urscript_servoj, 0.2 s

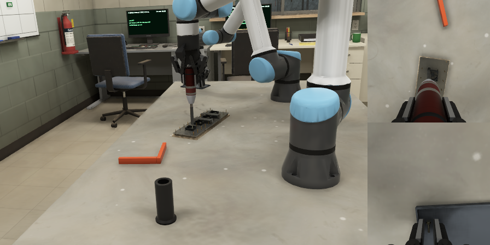R joints -43 21 114 128 92 75, 511 -666 33, -11 6 -99, 87 -47 -12, 12. L joints 23 -1 111 110 90 -77, 434 117 215, 0 -1 -100, 98 -17 0, 36. Camera 209 1367 463, 19 -93 -31, -98 -18 -5
servoj([-0.7508, 0.3624, 1.9969, 2.2423, 1.5999, 1.3173]) # right
rq_move(219) # right
servoj([0.3957, -0.0160, 1.9335, 1.9184, 1.5639, -1.3506]) # left
rq_move(147) # left

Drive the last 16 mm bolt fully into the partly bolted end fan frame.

servoj([-0.7507, 0.3653, 1.9993, 2.2486, 1.5999, 1.3174]) # right
rq_move(175) # left
